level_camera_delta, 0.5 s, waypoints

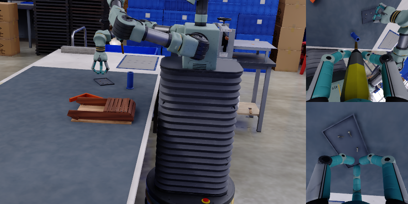R -316 600 2235, 0 100 0, -89 0 45, 14, tips 0 -16 132, 13 7 132, -14 7 133. L -164 300 1951, 8 87 49, -73 -29 62, 27, tips 0 20 145, 21 -12 146, -18 -11 145. Base. Camera 652, 2 33 94, 100 -5 0

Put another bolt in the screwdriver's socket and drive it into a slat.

R499530497500500500501t500500500i500500500m500500500 L500499500500500500485t501487494i466515477m528509483 B500500500
